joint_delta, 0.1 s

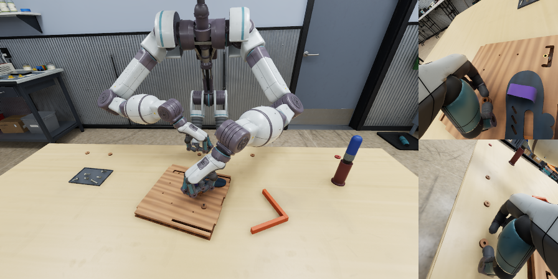R joints 56 42 -60 123 54 -62 -10, 488 -1 17, 0 0 -100, 26 97 0, 16, tips 24 32 133, 26 84 135, 8 54 93. L joints 66 28 -48 88 61 -65 -22, 763 40 31, 0 0 -100, -50 87 0, 4, tips 24 -41 133, 27 -75 135, 9 -55 81. Torso joints 466. Base. Camera 1233 127 550, -85 -9 -52, -8 100 -3

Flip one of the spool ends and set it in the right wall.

R500500500500500500500501t500500500i500500500m500500500 L498499499497499504497497t500496498i501503498m500501501 B500500500
